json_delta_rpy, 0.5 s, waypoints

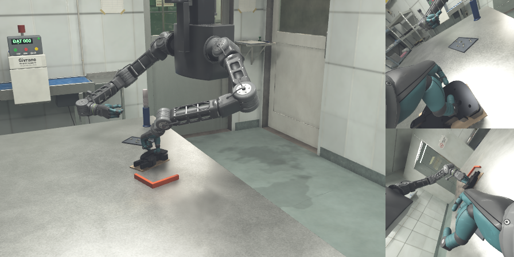R 364 -193 162, -95 30 -1, 30 95 -9, 29, tips 16 16 107, 16 78 107, 6 44 74, -10 40 66. L 416 174 33, -3 -6 -100, -20 98 -5, 16, tips 16 -25 106, 17 -68 106, 6 -45 63, -10 -43 55. Base. Camera 1299 1691 700, -57 -77 -30, -80 60 -1

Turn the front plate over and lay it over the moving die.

{"right": {"position": {"x": 0.2, "y": -0.4, "z": 0.2}, "thumb": {"thumb_x": 0.0, "thumb_y": -0.6, "thumb_z": 0.0}, "index": {"index_x": -0.1, "index_y": 0.5, "index_z": 0.4}, "middle": {"middle_x": -0.8, "middle_y": 0.1, "middle_z": 0.2}, "ring": {"ring_x": 0.0, "ring_y": 0.0, "ring_z": 0.1}}, "left": {"position": {"x": 1.1, "y": -0.2, "z": 0.4}, "rotation": {"roll": -0.2, "pitch": -0.1, "yaw": 0.0}, "grip": 0.01, "thumb": {"thumb_x": -2.0, "thumb_y": -8.8, "thumb_z": -1.7}, "index": {"index_x": 1.7, "index_y": 10.6, "index_z": -5.3}, "middle": {"middle_x": 0.0, "middle_y": 0.6, "middle_z": 0.3}, "ring": {"ring_x": 0.0, "ring_y": 0.0, "ring_z": -0.1}}, "base": {"forward": -0.1, "left": 0.0, "turn_left": 0.0}}
